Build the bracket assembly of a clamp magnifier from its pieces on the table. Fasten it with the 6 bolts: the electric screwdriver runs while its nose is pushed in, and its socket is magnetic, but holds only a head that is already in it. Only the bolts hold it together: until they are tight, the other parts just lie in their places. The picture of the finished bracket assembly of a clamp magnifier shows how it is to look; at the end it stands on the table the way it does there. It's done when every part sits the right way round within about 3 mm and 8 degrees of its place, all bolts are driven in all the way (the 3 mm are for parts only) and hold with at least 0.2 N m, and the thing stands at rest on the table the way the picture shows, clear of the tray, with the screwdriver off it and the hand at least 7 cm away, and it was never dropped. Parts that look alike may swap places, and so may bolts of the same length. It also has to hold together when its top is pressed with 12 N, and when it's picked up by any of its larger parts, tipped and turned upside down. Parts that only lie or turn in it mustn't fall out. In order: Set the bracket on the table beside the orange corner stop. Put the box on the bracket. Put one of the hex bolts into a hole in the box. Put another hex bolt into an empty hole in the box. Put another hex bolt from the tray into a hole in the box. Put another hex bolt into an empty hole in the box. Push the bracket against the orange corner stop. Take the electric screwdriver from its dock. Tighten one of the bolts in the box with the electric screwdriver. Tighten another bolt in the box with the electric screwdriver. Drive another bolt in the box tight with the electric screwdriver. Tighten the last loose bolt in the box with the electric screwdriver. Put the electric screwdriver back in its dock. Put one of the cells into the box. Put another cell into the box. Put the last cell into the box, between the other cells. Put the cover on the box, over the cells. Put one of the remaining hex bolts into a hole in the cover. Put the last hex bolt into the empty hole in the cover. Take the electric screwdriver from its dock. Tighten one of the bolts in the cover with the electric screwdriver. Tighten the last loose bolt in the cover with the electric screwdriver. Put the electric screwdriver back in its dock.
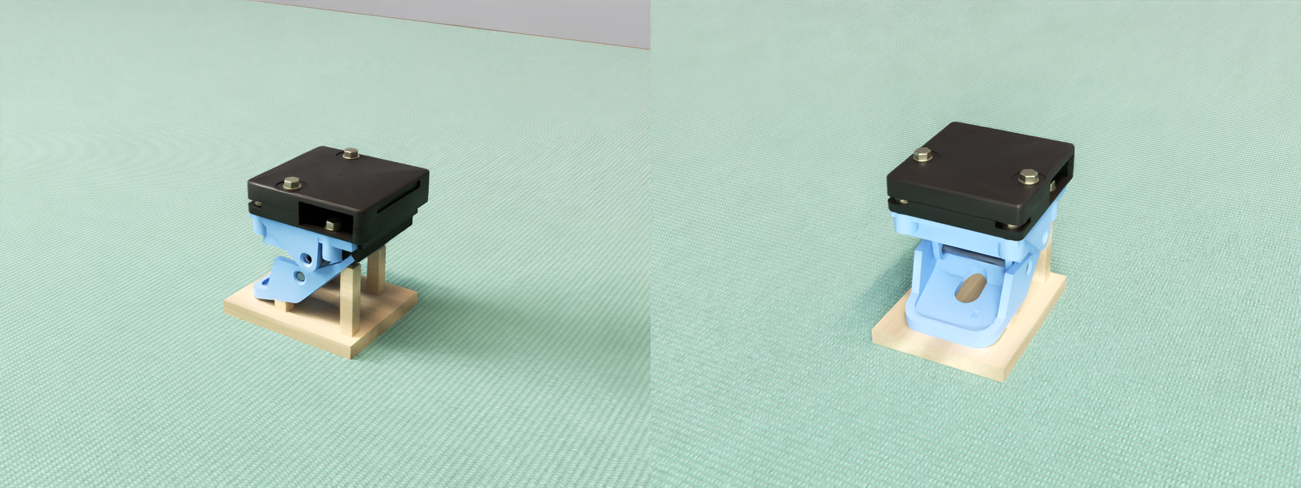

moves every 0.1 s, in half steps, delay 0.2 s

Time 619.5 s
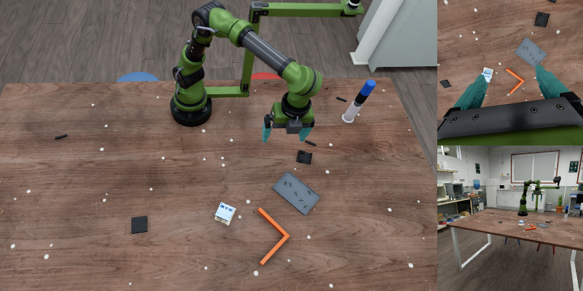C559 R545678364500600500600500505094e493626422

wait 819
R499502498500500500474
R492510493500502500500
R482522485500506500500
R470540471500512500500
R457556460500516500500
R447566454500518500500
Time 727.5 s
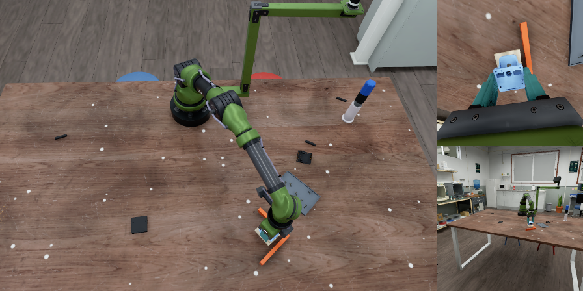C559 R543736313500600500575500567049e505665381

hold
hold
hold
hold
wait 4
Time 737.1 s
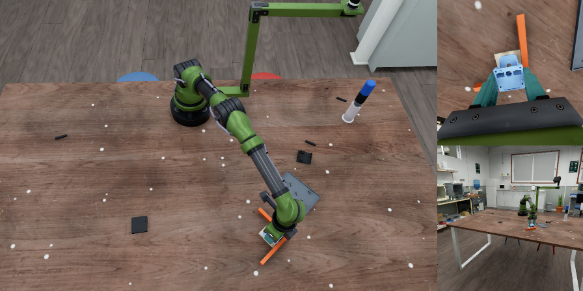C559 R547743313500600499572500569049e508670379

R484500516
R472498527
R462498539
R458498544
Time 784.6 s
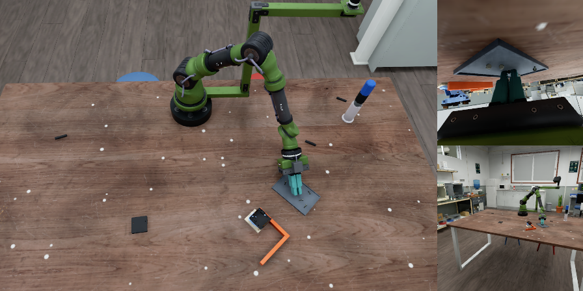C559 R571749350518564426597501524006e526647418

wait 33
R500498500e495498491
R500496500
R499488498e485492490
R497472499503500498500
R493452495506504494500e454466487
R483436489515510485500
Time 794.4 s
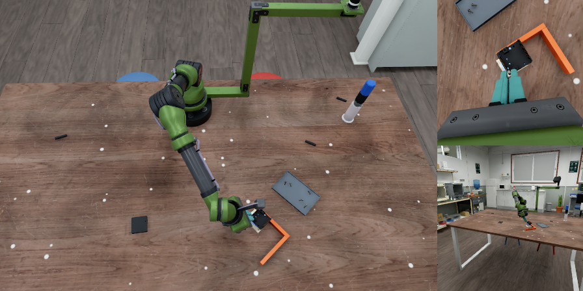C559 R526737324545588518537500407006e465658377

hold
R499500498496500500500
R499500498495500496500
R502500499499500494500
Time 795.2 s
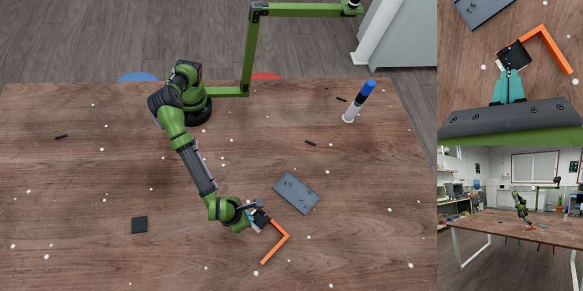C559 R526738324547587517537498407006e464658378

R498500501503500505500
R497500499501500506500
R499500498498500505500
R499500498495500503500
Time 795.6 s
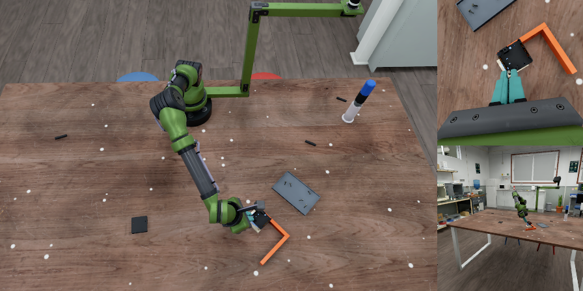C559 R526738325545587520537502407006e466659377

R500500500494500501500
R500500500498500497500
hold
R500502500501500497500
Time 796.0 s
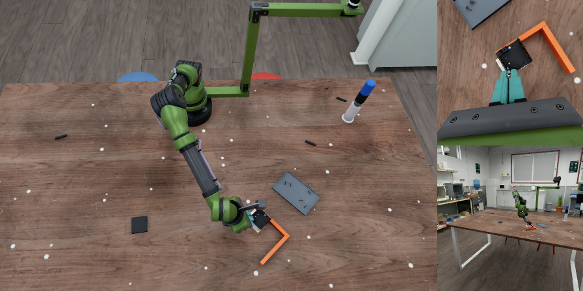C559 R526738324543589517537500407006e466657377

hold
hold
hold
hold
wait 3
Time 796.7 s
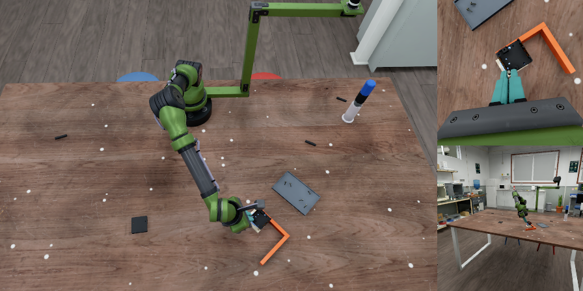C559 R526738324545588518537500407006e466658377

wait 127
R500500500500500500504
hold
hold
R500496500
R500492500
R500480500
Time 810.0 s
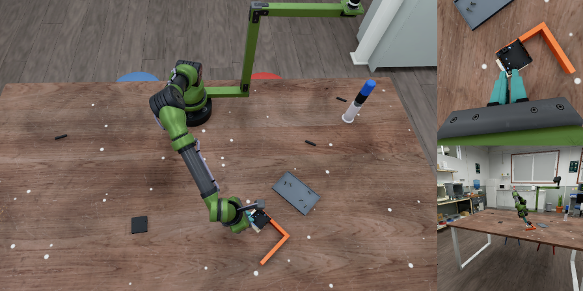C559 R526738324545588518537500407010e466658377

R503468501501500502504
R516458505499496510500
R533454509498490522500
R557458516494482535500
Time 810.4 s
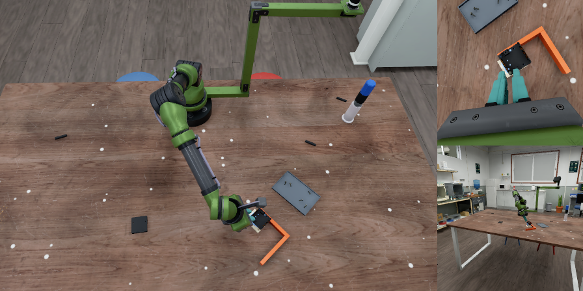C559 R526733325543588518537500407014e466656378

R575470520489474550500
R588480522480470555500
R590490521472470552500
R592502522466470546500
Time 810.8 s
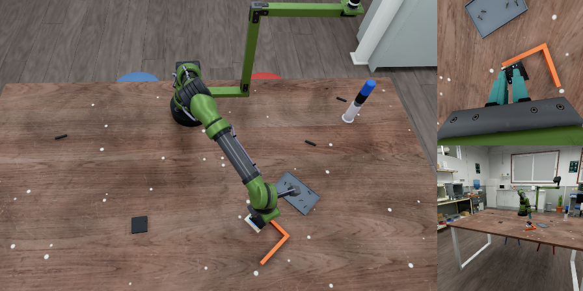C559 R540725328513598516550508414014e484653381

R595512523464470538500e606532537
R591524523465472531500
R584536524465476524500
R573550524470480517500
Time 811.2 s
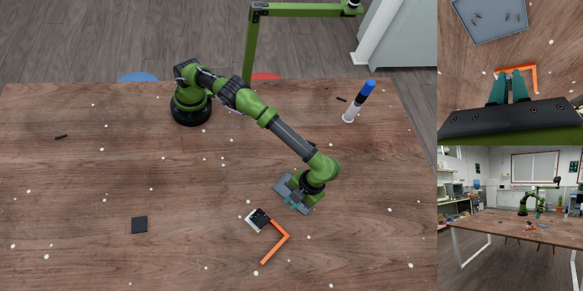C559 R560726333480597491566507425014e511659388

R560560521476484511500
R538552515483490507500
R521536509490494503500
R508518502
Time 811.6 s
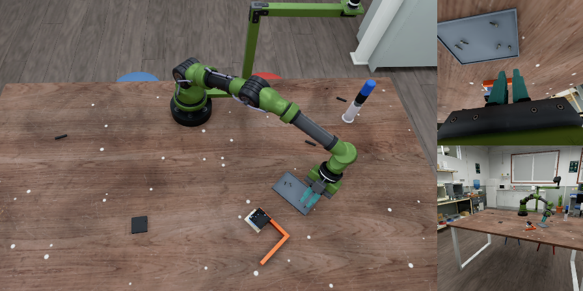C559 R575737338471590468575501434014e525666395

hold
R500500500
hold
hold
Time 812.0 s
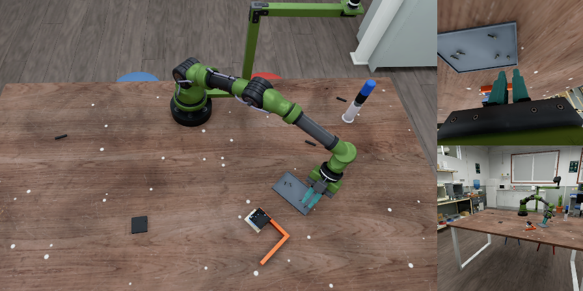C559 R576740339471589465576500435014e528669396

hold
hold
hold
hold
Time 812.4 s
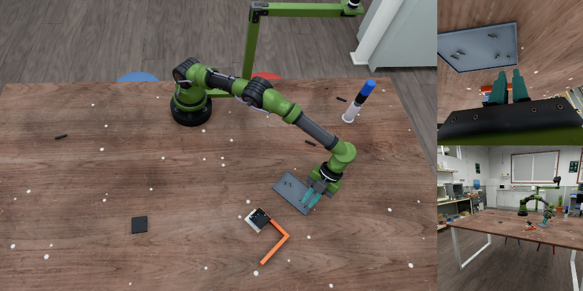C559 R576740339471589465576500435014e528668396

hold
hold
hold
hold
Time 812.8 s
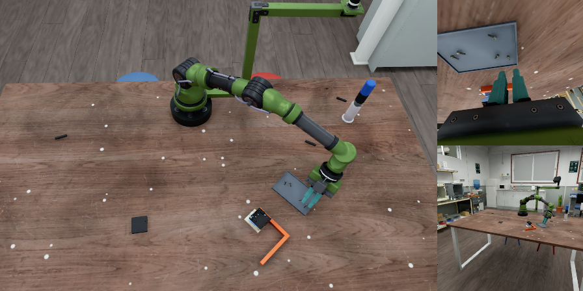C559 R576740339471589465576500435014e528668396

hold
hold
hold
hold
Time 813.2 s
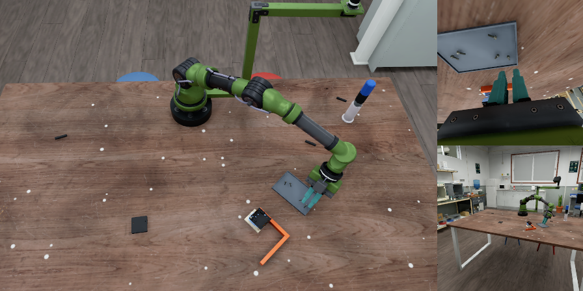C559 R576740339471589465576500435014e528668396

hold
hold
hold
hold
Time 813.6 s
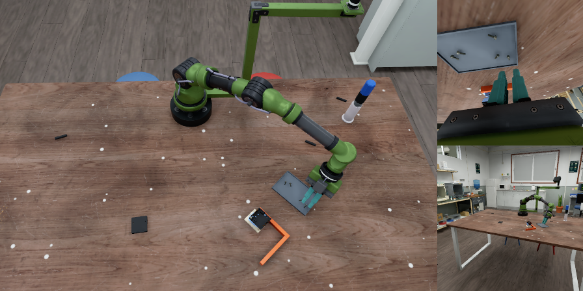C559 R576740339471589465576500435014e528668396

hold
hold
hold
hold
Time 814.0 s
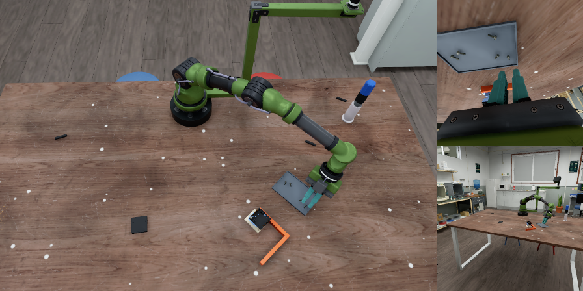C559 R576740339471589465576500435014e528668396

hold
hold
hold
hold
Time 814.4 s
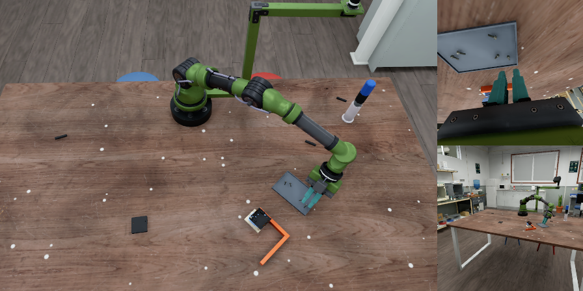C559 R576740339471589465576500435014e528668396

hold
hold
hold
hold
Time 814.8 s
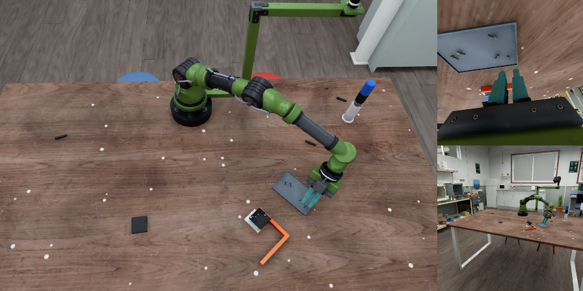C559 R576740339471589465576500435014e528668396

R500502500499500503500
R500504500494500506500
R500510500486500512500
R500518500478502522500
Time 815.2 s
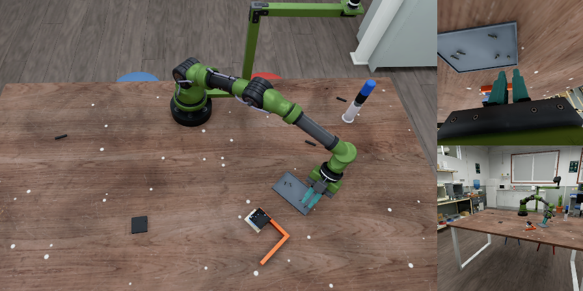C559 R576741339470588464576500435014e528669397

R504522503469502526500
R505524502469500526500
R505522502474500524500
R503518501483500514500
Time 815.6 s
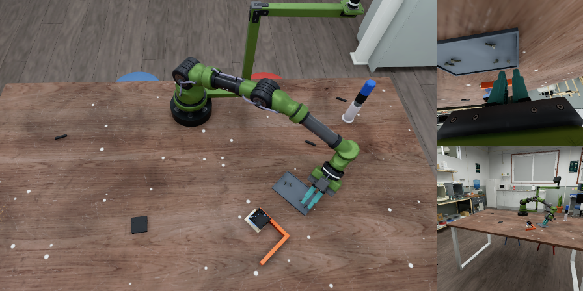C559 R577744339456574450576500435014e535676402

R501514502492500507500
R500510500
R500506500
hold
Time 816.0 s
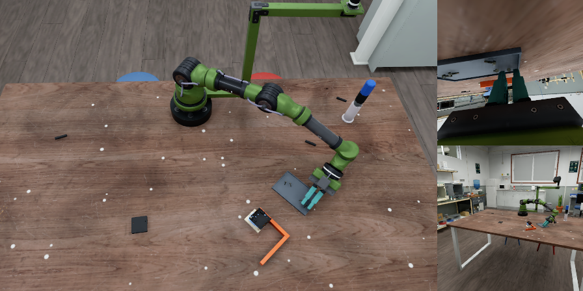C559 R577748339449564442576501434014e541686406

hold
hold
hold
hold
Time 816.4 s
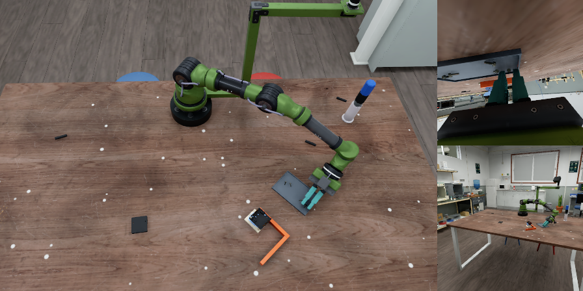C559 R577748339449564442575500434014e541686406

hold
hold
hold
hold
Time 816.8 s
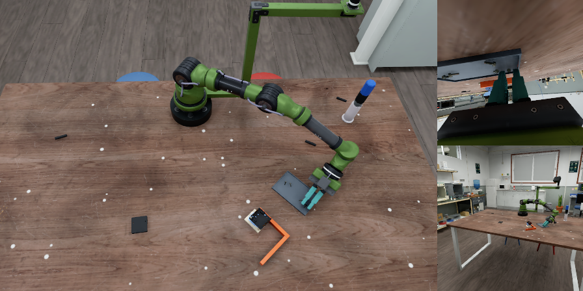C559 R577748339449564442575500434014e541686406

hold
hold
hold
R500504500500500500496
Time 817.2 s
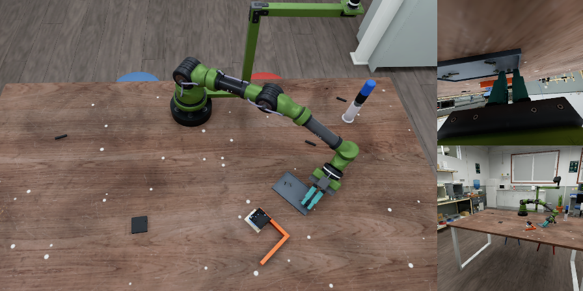C559 R577748339449564442575500434014e541686406

hold
R499504498502500499496
R498504501502500499497
R500500500500500500497
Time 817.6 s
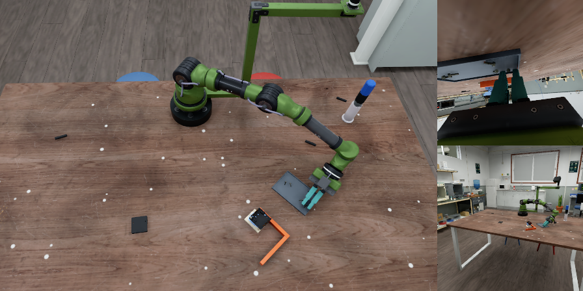C559 R577748339449564442575500434010e541686406

R500500500
R500500500500500500497
R500500500
R500500500
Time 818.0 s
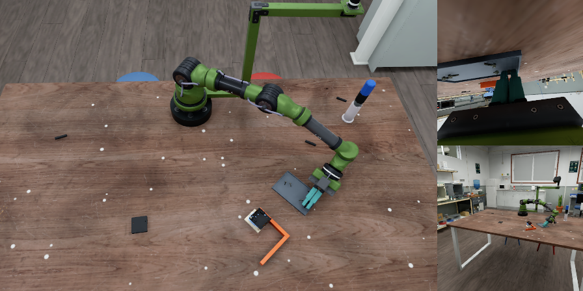C559 R577749339449564442575500434006e541686406

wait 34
R500496500
R500490500
R497474499502500499500
R494458497504500495500
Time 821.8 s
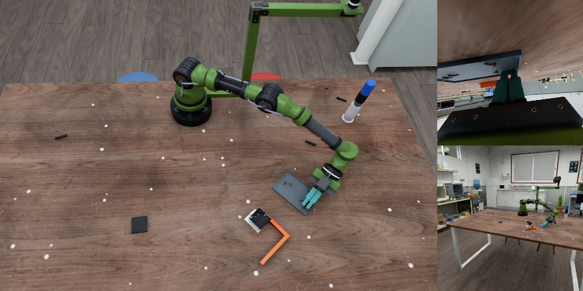C559 R577748339449564442575500434006e541686406

R485440490510500490500
R473430485518500483500
R456434479527502474500e424400458
R442448475535502464500
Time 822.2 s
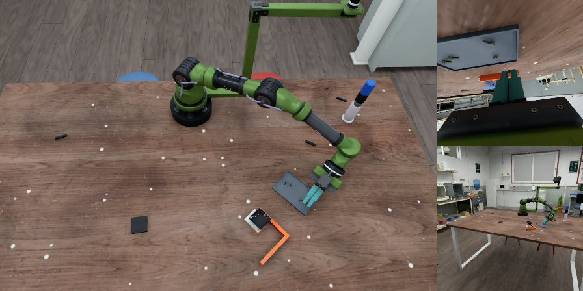C559 R575740338452568445576500434006e538677405

R434462468541502459500
R429476466545504457500
R426490466548504455500
R426498466548504455500
